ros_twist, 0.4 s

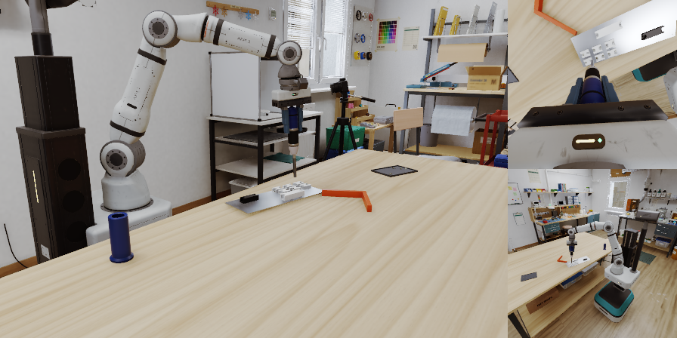R 392 -416 963, 10 -2 -99, -88 47 -10, 33. Base. Camera -614 -1079 1147, 75 61 -25, 63 -78 0

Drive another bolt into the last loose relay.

twist: {linear: {x: 0.082, y: -0.023, z: -0.011}, angular: {x: 0.06, y: 0.20, z: 0.00}}
gripper: {position: 0.000}
cmd_vel: {linear: {x: 0.000, y: 0.000}, angular: {z: 0.000}}
